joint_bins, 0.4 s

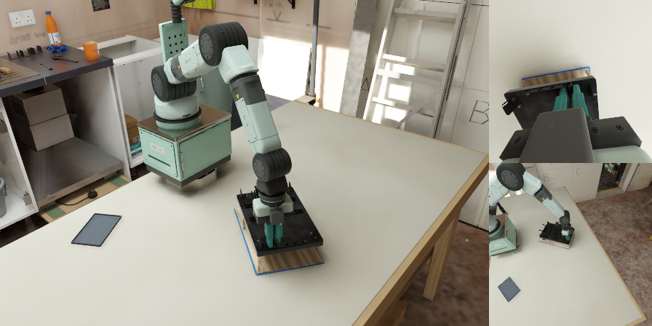R joints 13 54 -2 92 0 29 22, 527 -176 91, 7 -5 -100, -59 -81 0, 12. Camera 1074 -875 838, -59 64 -50, 75 66 -3

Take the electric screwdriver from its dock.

128 124 128 129 128 130 128 33
